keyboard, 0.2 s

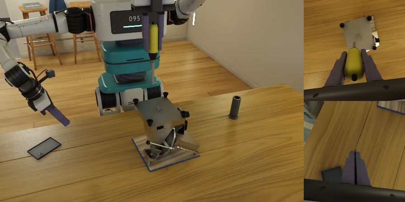R -340 612 814, 38 90 23, 51 0 -86, 2. L 5 305 828, 1 100 -1, 95 0 31, 34. Base. Camera 753, 0 53 85, 100 0 0

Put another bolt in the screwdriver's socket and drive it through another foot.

R> d40 r21 w4 i4 l6 x1 L> d4 r12 w24 x10
